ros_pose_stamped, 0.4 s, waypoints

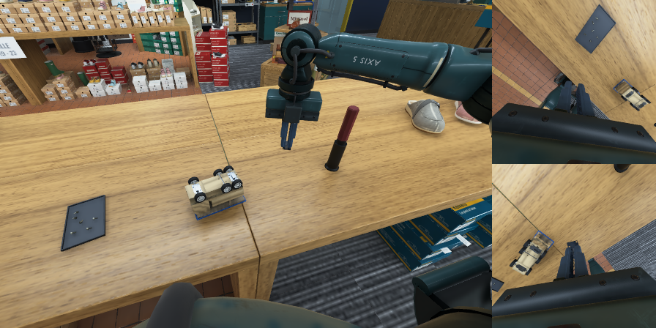R 482 -232 201, 0 0 -100, -42 -91 1, 4. L 398 287 281, 0 0 -100, 58 -82 0, 12. Base. Head -16 42. Camera 110 -23 501, 71 -20 -67, -27 -96 0
right_pose: {position: {x: 0.4819, y: -0.2321, z: 0.2009}, orientation: {x: 0.977, y: -0.213, z: -0.002, w: 0.003}}
right_gripper: {position: 0.0045}
left_pose: {position: {x: 0.3982, y: 0.2866, z: 0.2812}, orientation: {x: 0.953, y: 0.303, z: 0.000, w: 0.001}}
left_gripper: {position: 0.0115}
base: {forward: 0.0000, left: 0.0000, turn_left: 0.000}
head: {pan: -0.276, tilt: 0.734}

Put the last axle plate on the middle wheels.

right_pose: {position: {x: 0.5048, y: -0.1071, z: 0.1712}, orientation: {x: 1.000, y: 0.015, z: -0.004, w: 0.000}}
right_gripper: {position: 0.0000}
left_pose: {position: {x: 0.3982, y: 0.2866, z: 0.2814}, orientation: {x: 0.953, y: 0.304, z: 0.000, w: 0.001}}
base: {forward: 0.0000, left: -0.0002, turn_left: 0.000}
head: {pan: -0.274, tilt: 0.733}
